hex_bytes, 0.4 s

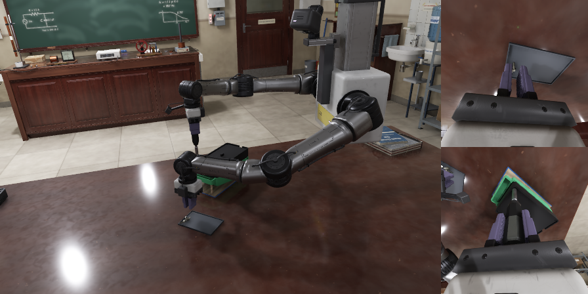R -140 507 1330, 1 100 0, -20 1 98, 29. L -160 716 1085, -2 100 -1, 88 1 -47, 13. Base. Camera 779, -2 41 91, 100 6 0

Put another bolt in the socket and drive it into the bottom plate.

800800800800800800FF0800800800800800800DCC800800800
